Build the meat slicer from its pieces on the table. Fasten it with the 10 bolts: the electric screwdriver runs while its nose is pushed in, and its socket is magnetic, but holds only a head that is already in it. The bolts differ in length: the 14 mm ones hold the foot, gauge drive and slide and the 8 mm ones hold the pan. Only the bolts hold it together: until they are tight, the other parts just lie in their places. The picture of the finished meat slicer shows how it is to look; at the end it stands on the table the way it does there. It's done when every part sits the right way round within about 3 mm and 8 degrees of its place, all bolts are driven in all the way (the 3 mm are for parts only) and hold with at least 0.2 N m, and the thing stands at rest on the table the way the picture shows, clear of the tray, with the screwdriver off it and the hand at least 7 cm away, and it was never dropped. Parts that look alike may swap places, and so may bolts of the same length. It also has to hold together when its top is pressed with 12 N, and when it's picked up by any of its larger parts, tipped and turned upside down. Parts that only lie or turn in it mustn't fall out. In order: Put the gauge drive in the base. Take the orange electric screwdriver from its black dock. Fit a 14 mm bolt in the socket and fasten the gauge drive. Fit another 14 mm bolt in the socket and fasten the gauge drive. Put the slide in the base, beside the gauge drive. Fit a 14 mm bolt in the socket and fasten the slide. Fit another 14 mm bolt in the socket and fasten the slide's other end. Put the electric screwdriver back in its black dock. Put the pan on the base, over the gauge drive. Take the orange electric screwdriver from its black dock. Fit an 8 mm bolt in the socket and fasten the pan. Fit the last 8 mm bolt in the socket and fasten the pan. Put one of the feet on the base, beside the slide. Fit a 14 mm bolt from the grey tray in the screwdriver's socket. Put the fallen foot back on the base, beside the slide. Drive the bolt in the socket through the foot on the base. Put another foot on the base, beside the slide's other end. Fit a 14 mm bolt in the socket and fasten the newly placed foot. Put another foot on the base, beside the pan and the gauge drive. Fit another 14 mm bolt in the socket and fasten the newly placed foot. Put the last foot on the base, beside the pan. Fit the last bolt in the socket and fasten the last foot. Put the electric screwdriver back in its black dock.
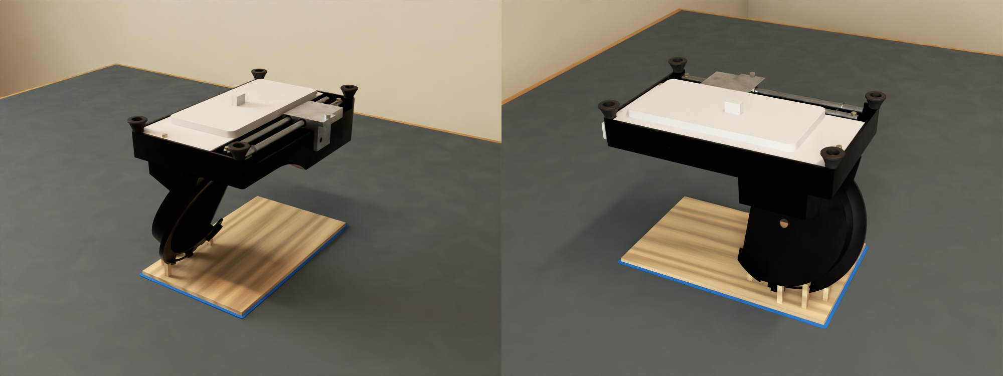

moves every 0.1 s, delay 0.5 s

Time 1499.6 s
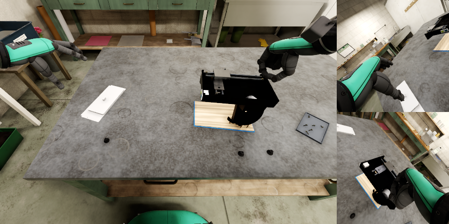C551 R572563332500600501473499596000t518541606i519551607m507544565r490542557l479541552e627538242 L426563342524590535448543426096t515509624i521398625m504398625r487397622l472399604e375554232

hold
hold
hold
hold
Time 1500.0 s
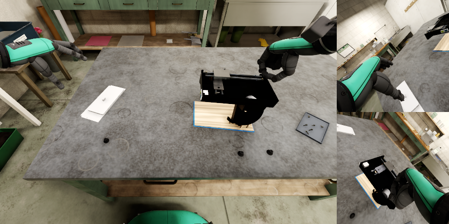C551 R572563332500600501473499596000t518541606i519551607m507544565r490542557l479541552e626538242 L426563342524590535448543426096t515509624i521398625m504398625r487397622l472399604e375553232

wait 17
Lm500501500
Lt500501500i499499500m500515499r500509500l500501501
Lt500502499i497498499m501543485r500533495l502520506
Lt500503499i495497499m502554461r502558469l506550496
Lm502538454r503549451l507559469
Lm502515467r502525456l504537452
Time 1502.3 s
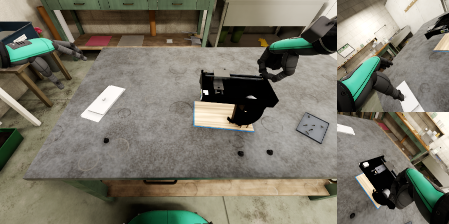C551 R572563332500600501473499596000t518541606i519551607m507544565r490542557l479541552e626538242 L426563342524591535448543426096t515509624i521398625m504398625r487397622l472399604e375553232

Ll501511465
Lt500501500m500501495r500501494l500498484
Lm500500498r500500498l500499495
Lr500500498
